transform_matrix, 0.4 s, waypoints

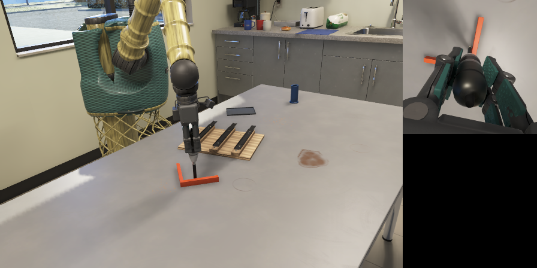R 486 -824 910, 3 3 -100, 21 -98 -2, 33. Base. Camera 678 -1735 1374, -16 89 -42, 99 15 -6
matrix: 0.978 0.206 0.027 0.486 0.206 -0.978 0.027 -0.824 0.032 -0.021 -0.999 0.910; gripper: 0.033
base: 0.000 0.000 0.000

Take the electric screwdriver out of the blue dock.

matrix: 0.978 0.207 0.028 0.493 0.206 -0.978 0.027 -0.822 0.033 -0.021 -0.999 0.911; gripper: 0.023
